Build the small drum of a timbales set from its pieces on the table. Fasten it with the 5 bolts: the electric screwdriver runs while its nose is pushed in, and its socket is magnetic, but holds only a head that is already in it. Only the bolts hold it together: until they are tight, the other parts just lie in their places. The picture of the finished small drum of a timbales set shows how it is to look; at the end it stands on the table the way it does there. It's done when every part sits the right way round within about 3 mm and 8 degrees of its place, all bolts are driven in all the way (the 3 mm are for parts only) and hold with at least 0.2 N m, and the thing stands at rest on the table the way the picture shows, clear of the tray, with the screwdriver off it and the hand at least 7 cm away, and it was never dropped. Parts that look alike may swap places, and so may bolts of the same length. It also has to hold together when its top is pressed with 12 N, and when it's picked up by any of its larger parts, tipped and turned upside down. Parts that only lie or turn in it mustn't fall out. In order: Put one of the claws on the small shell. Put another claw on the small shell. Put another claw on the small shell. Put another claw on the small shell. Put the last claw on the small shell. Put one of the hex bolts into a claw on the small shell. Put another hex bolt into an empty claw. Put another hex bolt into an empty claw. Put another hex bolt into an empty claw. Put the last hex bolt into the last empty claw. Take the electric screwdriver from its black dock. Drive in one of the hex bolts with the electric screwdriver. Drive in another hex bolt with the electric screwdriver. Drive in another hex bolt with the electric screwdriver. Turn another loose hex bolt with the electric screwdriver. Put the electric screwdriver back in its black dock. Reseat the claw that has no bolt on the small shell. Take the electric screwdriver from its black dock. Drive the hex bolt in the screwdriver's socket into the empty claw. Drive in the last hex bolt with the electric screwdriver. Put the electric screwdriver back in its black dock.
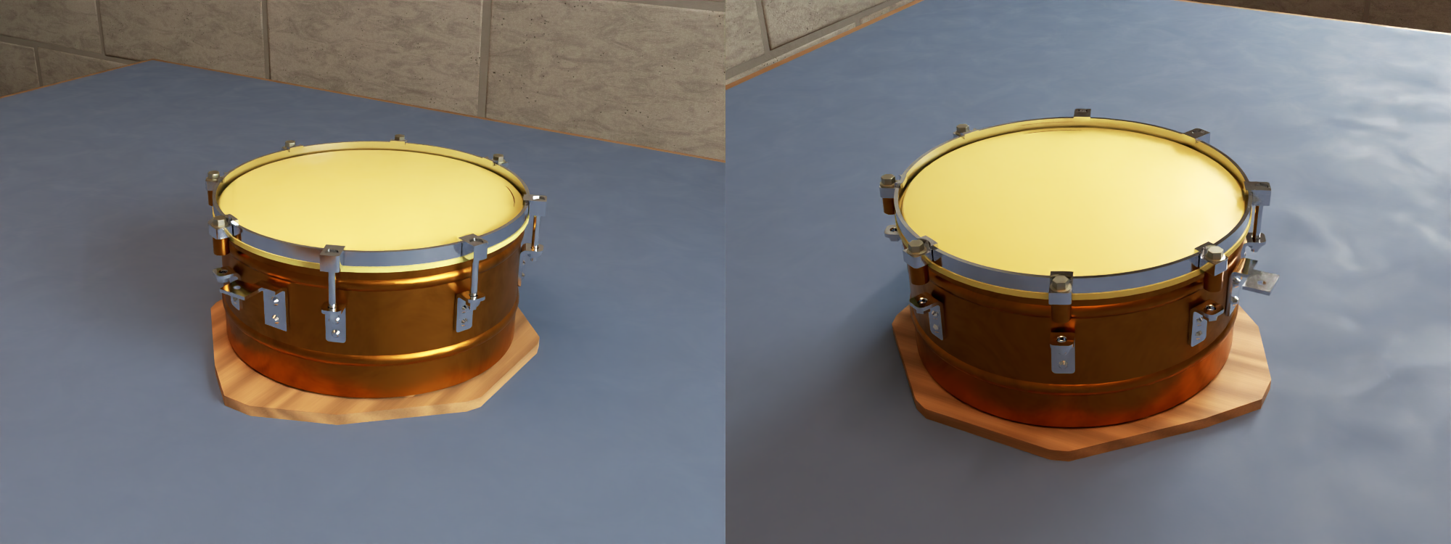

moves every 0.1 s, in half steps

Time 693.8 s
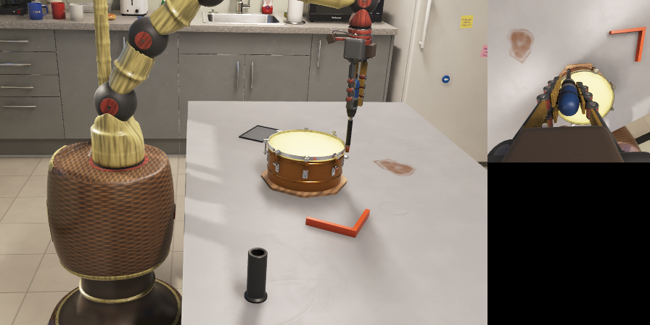C523 R581606632501600500449500414030e477532643

R498504499
hold
hold
R497504501
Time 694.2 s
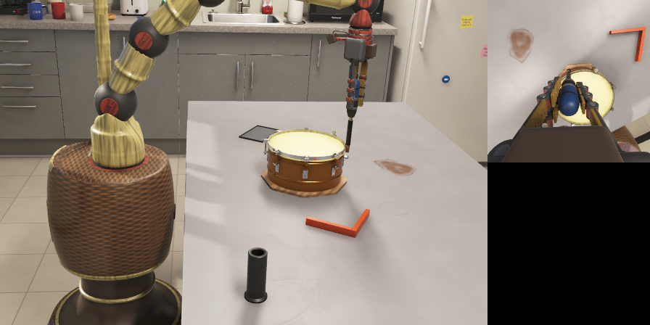C523 R581606632500600500449500414030e478533643

hold
hold
hold
R496504498
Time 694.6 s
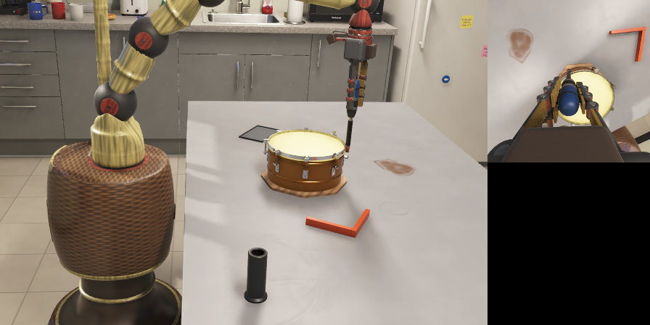C523 R581607632500600500449500414030e478533643

hold
hold
R497504501
hold
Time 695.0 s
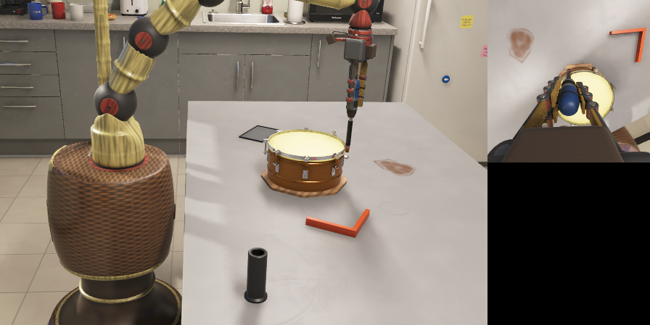C523 R581607632501600500450500414030e478533643

hold
R496504498
hold
hold
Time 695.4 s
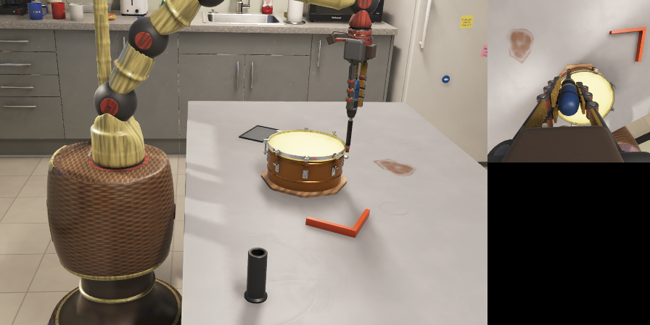C523 R581607632501600500449500414030e478533643

hold
hold
hold
hold
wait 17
